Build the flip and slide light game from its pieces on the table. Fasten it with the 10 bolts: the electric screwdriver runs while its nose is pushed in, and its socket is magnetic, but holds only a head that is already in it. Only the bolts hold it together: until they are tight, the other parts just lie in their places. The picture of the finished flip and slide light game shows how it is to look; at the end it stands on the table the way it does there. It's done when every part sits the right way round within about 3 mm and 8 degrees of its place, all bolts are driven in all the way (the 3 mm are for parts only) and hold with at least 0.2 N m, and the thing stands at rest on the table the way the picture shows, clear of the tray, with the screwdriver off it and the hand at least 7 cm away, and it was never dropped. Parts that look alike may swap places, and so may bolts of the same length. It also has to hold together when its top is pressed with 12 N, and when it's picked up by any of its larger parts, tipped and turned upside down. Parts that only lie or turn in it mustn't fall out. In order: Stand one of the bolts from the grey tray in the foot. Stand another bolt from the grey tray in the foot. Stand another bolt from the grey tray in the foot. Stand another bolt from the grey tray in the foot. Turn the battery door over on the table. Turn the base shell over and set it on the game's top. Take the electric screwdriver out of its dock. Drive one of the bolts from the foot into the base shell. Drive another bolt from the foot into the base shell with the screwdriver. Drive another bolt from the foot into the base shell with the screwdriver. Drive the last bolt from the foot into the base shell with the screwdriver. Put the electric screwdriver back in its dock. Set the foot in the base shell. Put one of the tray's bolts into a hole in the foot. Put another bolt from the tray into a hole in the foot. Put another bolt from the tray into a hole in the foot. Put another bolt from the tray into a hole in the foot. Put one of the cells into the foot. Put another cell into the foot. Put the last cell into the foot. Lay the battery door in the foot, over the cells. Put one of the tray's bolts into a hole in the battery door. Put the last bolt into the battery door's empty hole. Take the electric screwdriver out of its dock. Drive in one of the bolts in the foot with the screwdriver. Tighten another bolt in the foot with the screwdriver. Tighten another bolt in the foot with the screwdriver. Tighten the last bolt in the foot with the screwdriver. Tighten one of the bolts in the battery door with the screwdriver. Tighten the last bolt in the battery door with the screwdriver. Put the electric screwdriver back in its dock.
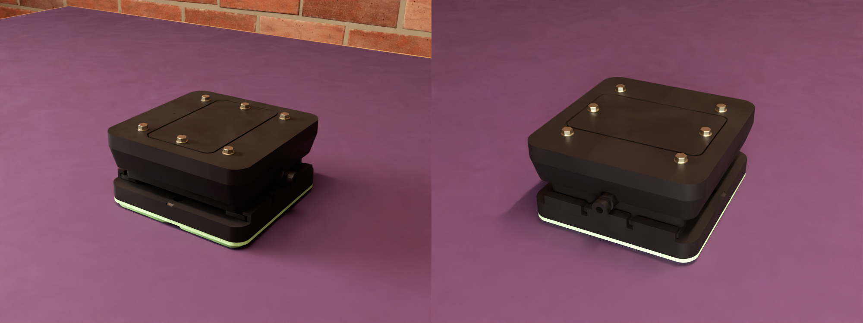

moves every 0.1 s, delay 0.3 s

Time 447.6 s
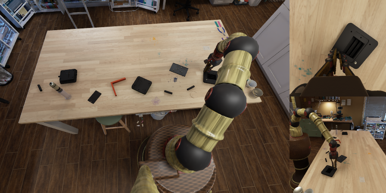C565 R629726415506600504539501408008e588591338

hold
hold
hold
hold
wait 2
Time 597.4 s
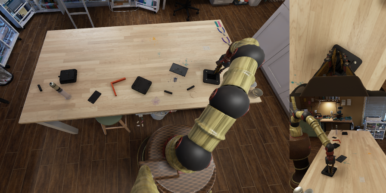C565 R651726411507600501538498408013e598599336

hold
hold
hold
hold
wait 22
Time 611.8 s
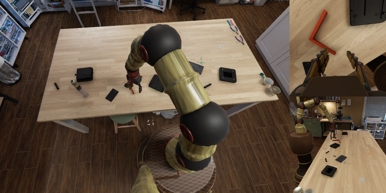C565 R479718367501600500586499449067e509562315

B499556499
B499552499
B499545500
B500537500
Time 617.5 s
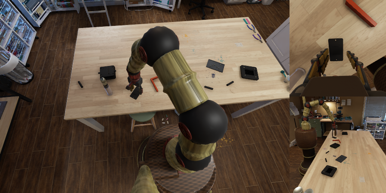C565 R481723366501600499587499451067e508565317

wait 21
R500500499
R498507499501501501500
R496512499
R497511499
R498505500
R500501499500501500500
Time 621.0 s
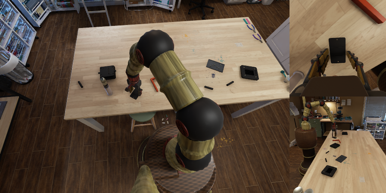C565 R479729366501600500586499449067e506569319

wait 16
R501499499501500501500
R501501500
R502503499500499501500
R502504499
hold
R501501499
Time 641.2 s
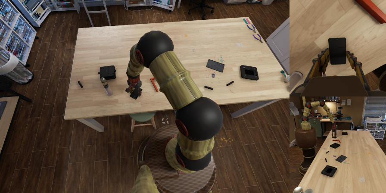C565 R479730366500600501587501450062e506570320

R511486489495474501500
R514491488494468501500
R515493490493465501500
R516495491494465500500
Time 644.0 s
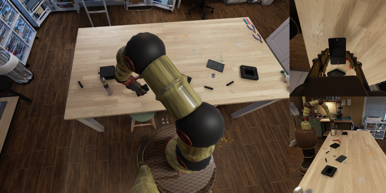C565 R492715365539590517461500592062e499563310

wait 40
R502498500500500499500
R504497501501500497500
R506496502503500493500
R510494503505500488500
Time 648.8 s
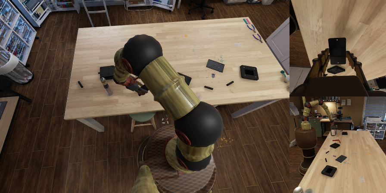C565 R495714367550584521461500592062e494567310

R516497506511500478500
R517498506511500477500
R517501505510499477500
R518504505510499477500
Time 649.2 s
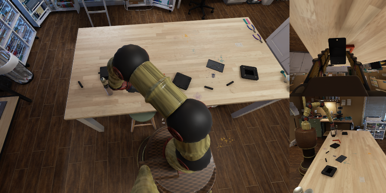C565 R501712369570565530460500592062e488575311

R518508506510499478500
R519511506509500480500
R516512505507500485500
R511508502504499491500
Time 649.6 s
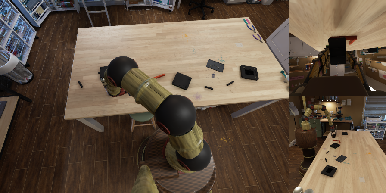C565 R507713372586536537460500592062e479593316

R506504500502499495500
R504501499
R504501500501500499500
R502500501501500499500
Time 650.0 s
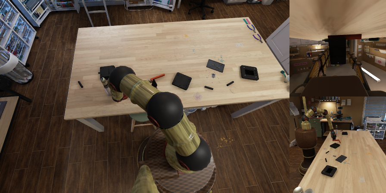C565 R513718374591512540460500592062e476612320

R502500500
hold
hold
hold
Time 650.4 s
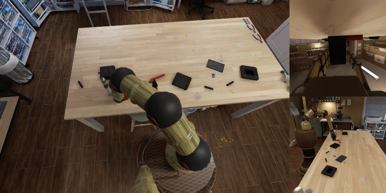C565 R514719374591509540460500592062e476614321

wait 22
R501499499
R502500500
R504501501
R504501501
R503500500
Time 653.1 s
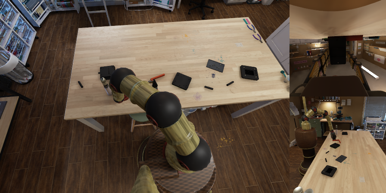C565 R514719374591509540460500592062e476614321

R502499500
R503498500
R503498500
R503498500
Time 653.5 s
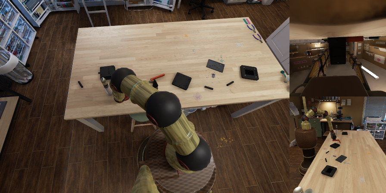C565 R515720375591509540460500592062e477615322

R503498500
R503498500
R503498500
R503499500
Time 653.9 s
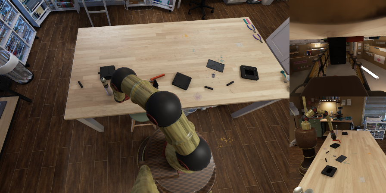C565 R516720375591509540460500592062e477615322

R503499500
R501498499
hold
hold
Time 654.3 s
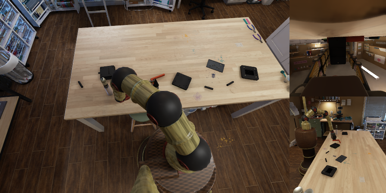C565 R516720375591510540460500592062e478614323

R501499499
hold
hold
hold
hold
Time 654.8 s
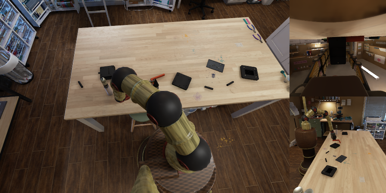C565 R516720375591510540460500592062e477614322

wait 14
R501499500
hold
R501500500
hold
R501500499
R501500499
R501500499
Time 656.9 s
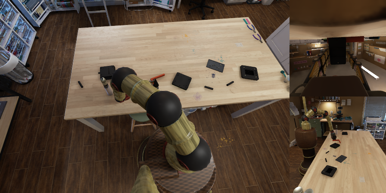C565 R516720376591509540460500592062e477615323

R501498499
hold
hold
hold
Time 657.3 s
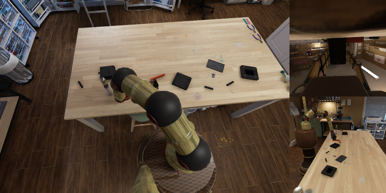C565 R516720376591509540460500592062e477615323

hold
hold
hold
hold
R502499500500500500514
R502499500500500500511
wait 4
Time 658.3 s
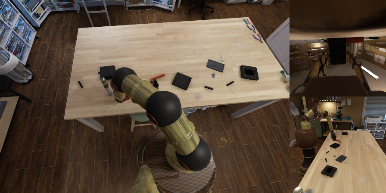C565 R516720376591509540460500592062e477615323

R500498499
hold
hold
hold
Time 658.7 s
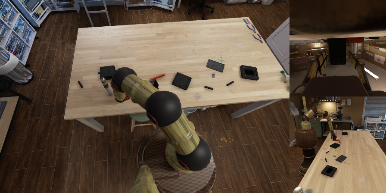C565 R516721376591509540460500592073e477615323

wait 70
R499498498
R494497496
R487493493499500502500
R479486491498501505500
R479478492496501511500
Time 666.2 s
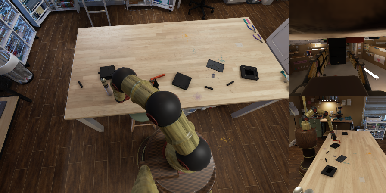C565 R515720375591509540460500592073e476615322

R487471493493501517500
R496468497492503521500
R501469499492508522500
R503473502492514523500
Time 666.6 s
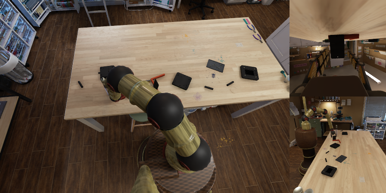C565 R508713372589524539460500592073e477600317

R504478504493520523500
R507482506495525523500
R510485506497528523500
R511486506500531524500
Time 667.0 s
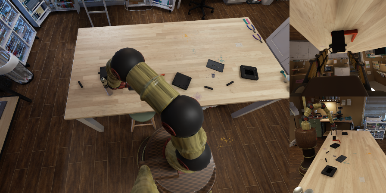C565 R508703373581555520476499597073e489577316

R512488506502533524500
R513489506505535523500
R514490505508537522500
R514489504510540520500
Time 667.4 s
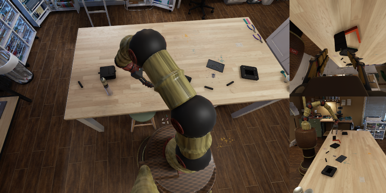C565 R512698375561579490518499598073e505566320

R515490503511542516500
R516492503510543511500
R516494504507544506500
R515496505502544503500
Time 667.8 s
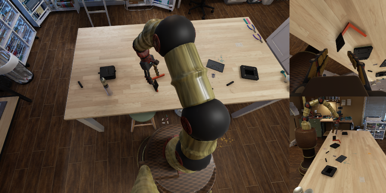C565 R516695376531593478561499579073e518559320

R515498506498543500500
R516500506492543499500
R517502506486543500500
R518503506482541503500
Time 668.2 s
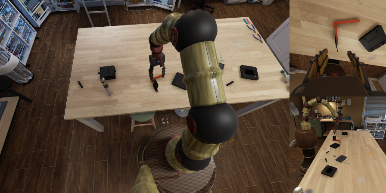C565 R522694379506596472598499521073e531557321

R519505506479539506500
R518506505479536509500
R517507504480534512500
R514507503482532515500
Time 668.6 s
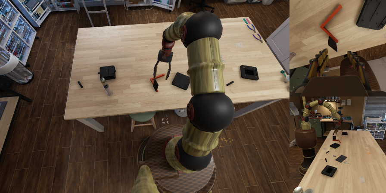C565 R528695382482587454593499462073e543567333

R512510500483529517500
R509512499485525518500
R506515499487521519500
R502517499488517520500
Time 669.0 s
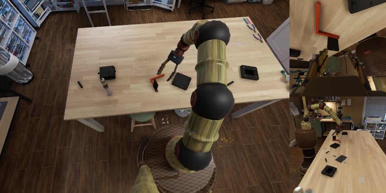C565 R533699384444566450566499425073e559581342

R499520497489513521500
R496520496491509520500
R494518495493506517500
R494513495495503512500
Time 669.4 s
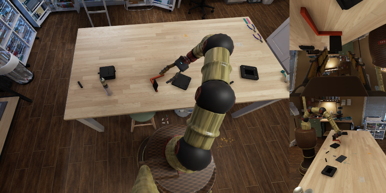C565 R535705384418538457546499411073e572600347

R495508496497501508500
R497504498498501504500
R498503497499501503500
R499501498499500502500
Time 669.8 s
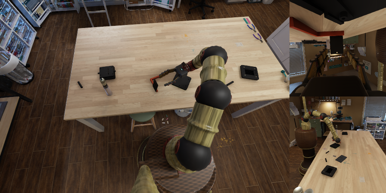C565 R533712383410518460541500409073e576615350

R499502498499500502500
R498501499
hold
hold
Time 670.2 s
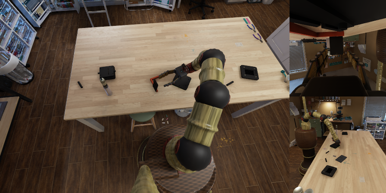C565 R533713382410514460541500409073e576619350

hold
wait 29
R495498498
R491499496
R483500494
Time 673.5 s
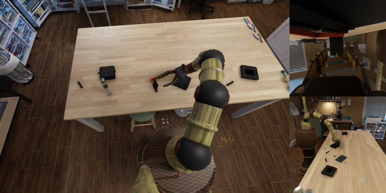C565 R533713382409514460540500409073e576619350

R479501493
R481500493
R486499494
R491498497
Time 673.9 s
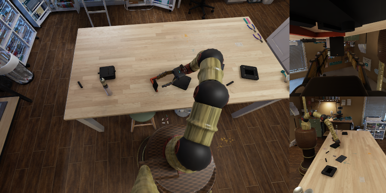C565 R527714381409514460541500409073e573618351

R493499497
R496499497
R497499497
R497498498
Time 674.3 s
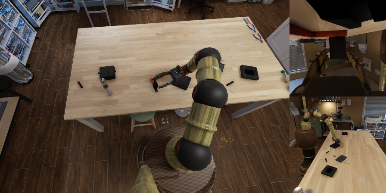C565 R523714379409514460540500409073e571617351

R497499498
hold
hold
R500498499500500500482
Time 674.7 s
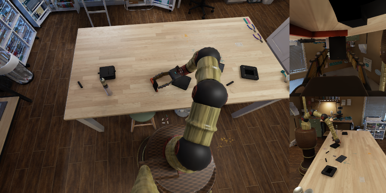C565 R522714379409514460540500409073e570616351

hold
hold
hold
hold
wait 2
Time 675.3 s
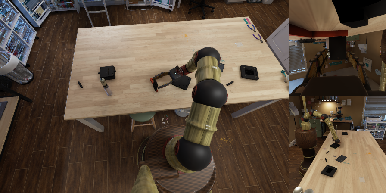C565 R522714379409514460540500409069e570616351

hold
hold
R499498499500500500490
hold
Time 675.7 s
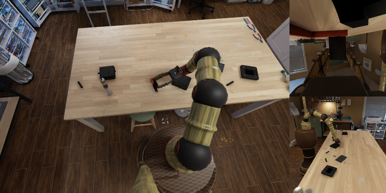C565 R522714379409514460540500409062e570616351

hold
hold
hold
hold
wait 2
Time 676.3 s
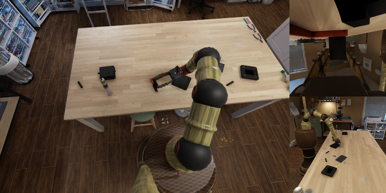C565 R522714379409514460540500409061e570616351

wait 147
R500495498
R500490498
R496485497502500496500
R492482495504500491500
R486484492507500486500
R483488491508500482500
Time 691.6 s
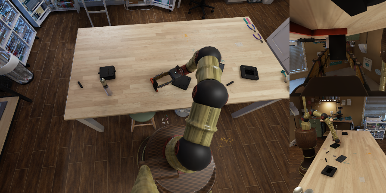C565 R522712378409514460540500408061e570615351

R481492490509500479500
R481494489510499478500
R481496488510499478500
R480497488509500478500
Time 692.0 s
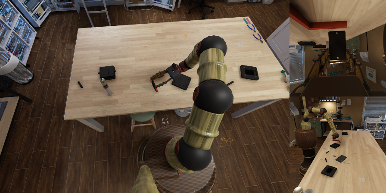C565 R515707375416540464539500408061e562591344

R480497488509500479500
R481498488509500479500
R482499488509500479500
R482500489510500479500
